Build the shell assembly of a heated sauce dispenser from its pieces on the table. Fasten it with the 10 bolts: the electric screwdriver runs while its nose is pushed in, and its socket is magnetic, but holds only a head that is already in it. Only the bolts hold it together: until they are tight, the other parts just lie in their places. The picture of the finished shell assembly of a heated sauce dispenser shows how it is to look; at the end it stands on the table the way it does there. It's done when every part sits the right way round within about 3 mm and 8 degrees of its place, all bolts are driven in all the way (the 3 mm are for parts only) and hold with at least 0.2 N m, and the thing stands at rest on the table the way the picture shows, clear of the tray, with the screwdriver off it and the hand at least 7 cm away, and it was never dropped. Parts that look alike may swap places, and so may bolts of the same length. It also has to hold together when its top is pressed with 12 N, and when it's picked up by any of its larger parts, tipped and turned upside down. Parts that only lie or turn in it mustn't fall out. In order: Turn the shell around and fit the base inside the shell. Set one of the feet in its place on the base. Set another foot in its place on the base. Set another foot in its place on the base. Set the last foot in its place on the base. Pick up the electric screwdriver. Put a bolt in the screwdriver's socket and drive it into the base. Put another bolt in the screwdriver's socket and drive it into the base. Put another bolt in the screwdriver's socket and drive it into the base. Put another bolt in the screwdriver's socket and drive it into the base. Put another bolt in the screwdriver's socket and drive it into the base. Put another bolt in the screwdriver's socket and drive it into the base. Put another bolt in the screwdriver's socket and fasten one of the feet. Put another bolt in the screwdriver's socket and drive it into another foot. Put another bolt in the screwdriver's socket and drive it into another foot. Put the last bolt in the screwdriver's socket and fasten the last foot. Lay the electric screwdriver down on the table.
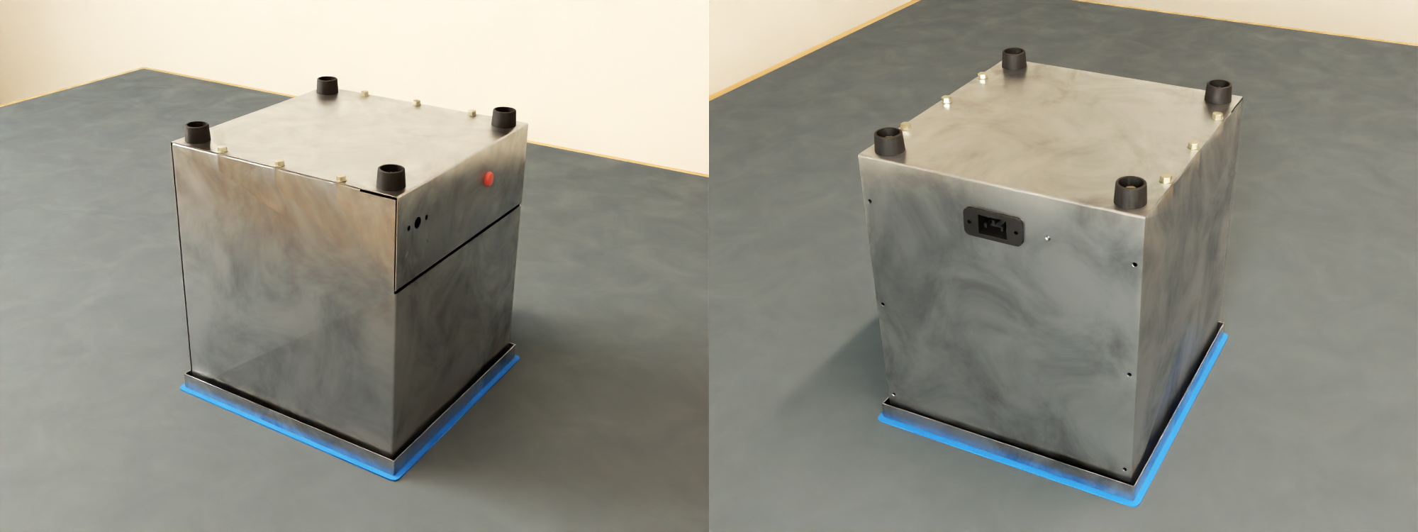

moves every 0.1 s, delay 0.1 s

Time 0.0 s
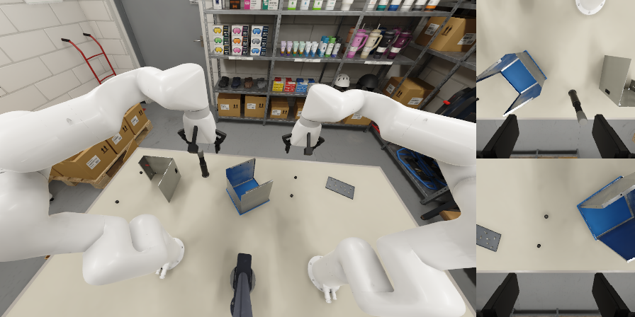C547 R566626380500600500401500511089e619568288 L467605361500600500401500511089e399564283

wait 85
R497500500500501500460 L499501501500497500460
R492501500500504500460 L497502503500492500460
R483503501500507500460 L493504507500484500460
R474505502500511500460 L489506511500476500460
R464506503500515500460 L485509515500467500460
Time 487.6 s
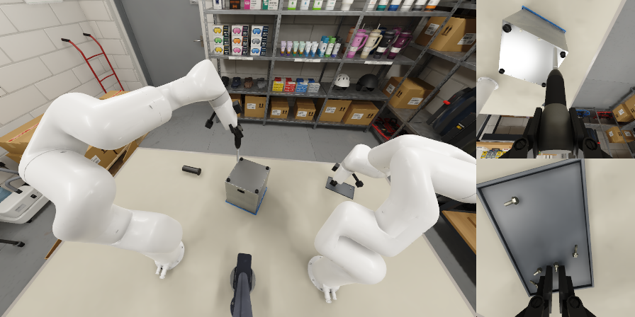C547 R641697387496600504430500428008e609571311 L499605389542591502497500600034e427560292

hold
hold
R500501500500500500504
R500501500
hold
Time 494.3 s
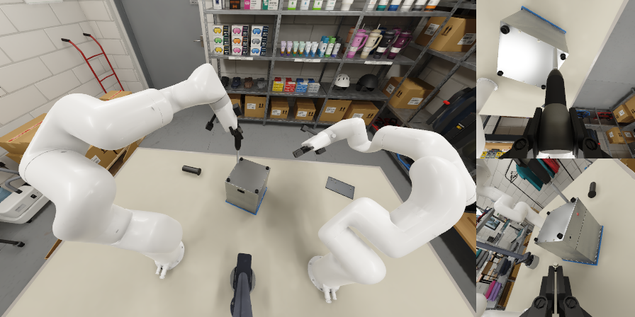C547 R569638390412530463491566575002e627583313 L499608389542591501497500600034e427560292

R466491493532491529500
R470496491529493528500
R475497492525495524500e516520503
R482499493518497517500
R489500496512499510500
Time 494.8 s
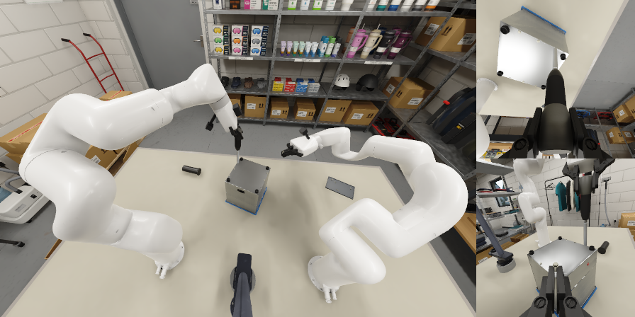C547 R553634386409506460460509591002e635592315 L499608389542591501497500600034e427560292

R494499498505500505500 L500506500
hold
hold
hold
hold
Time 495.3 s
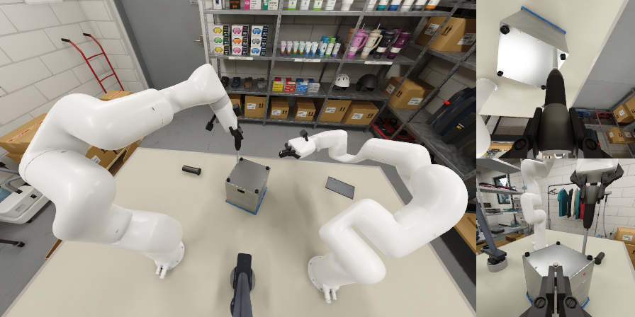C547 R551634385409503460460500592002e637594315 L499608389542591501497500600034e427560292

hold
hold
L500506500
hold
hold
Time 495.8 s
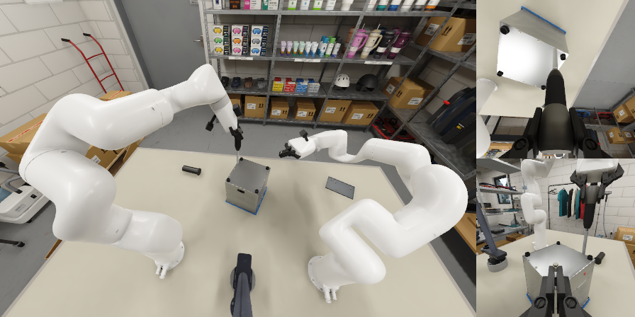C547 R551634385409503460460500591002e637594316 L499608389542591501497500600034e427560292

hold
hold
hold
hold
hold
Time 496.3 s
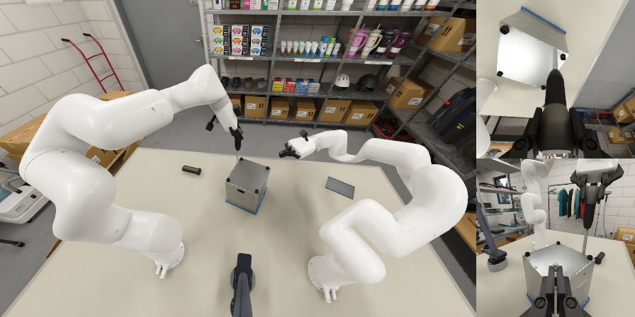C547 R551634385409503460460500591002e637594316 L499608389542591501497500600034e427560292

hold
hold
hold
hold
hold
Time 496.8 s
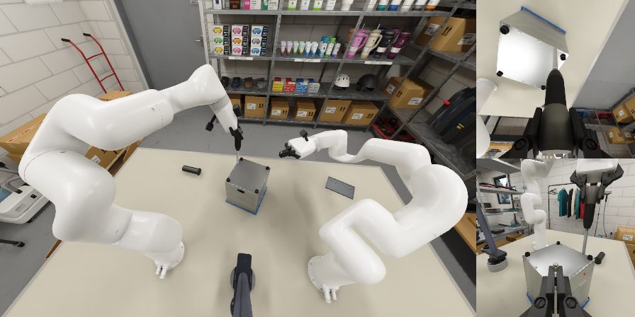C547 R551634385409503460460500591002e637594316 L499608389542591502496500600034e427560291

hold
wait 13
R495501497
R489502495 L500504500
R478502490 L500501500
R470503487 L500498500
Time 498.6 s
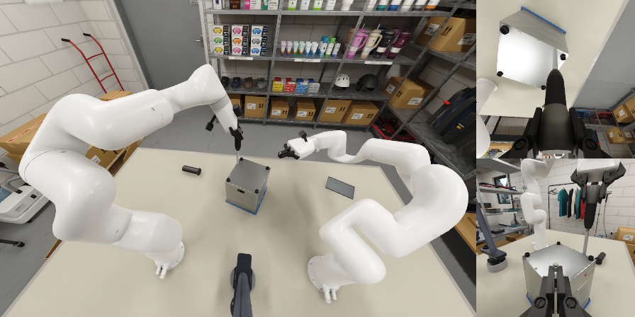C547 R549635384409503459459500591002e637594315 L499608389542591501497500600034e427560292

R461504482 L501495499
R456505480 L501489498
R455505480 L504479495
R460504483 L508472491
R467504487 L513473486
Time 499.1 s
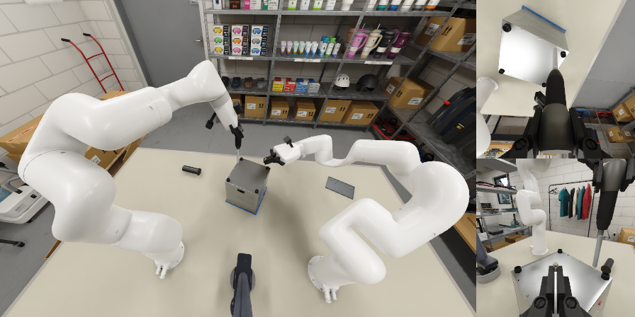C547 R530637375409503459459500591002e633590316 L500603388542591502497499600034e427560291

R473503489 L518471481
R483502492 L522471475
R489501495500500499500 L524474472
L524478473
R498500500 L521481476
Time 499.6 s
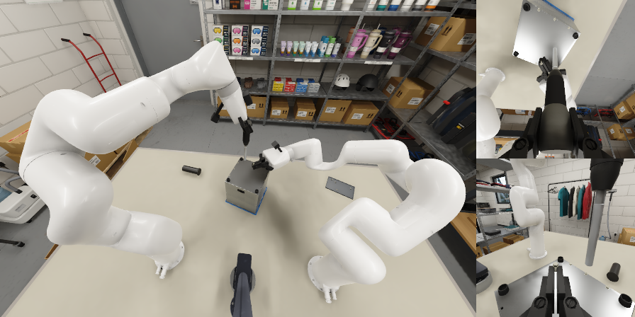C547 R518638370409503459459500591002e630589318 L509590377542591502496500600034e428560289

L514487483
L508491490
L504495495
hold
hold
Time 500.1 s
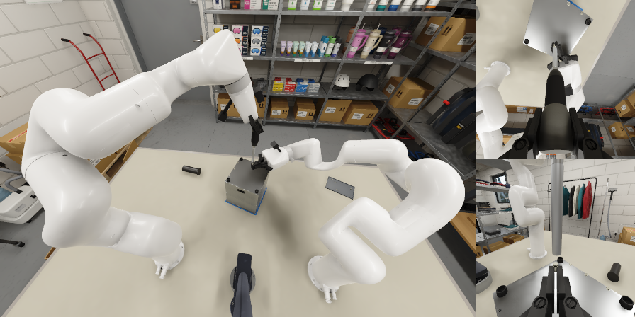C547 R517638370409504459459500591002e630589318 L516584369542591502496500600034e428560288

hold
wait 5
R500500500500500500508
L500501499
L500503498
L499505497
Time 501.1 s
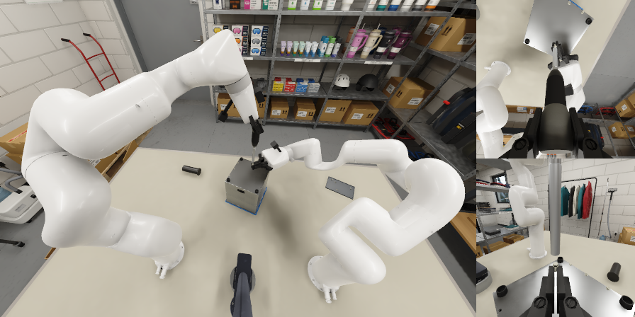C547 R517638370409503459459500591002e630589318 L516584369542591502497500600034e428560288

L499505497
L499505499
L500505500
L500505500
L500506499
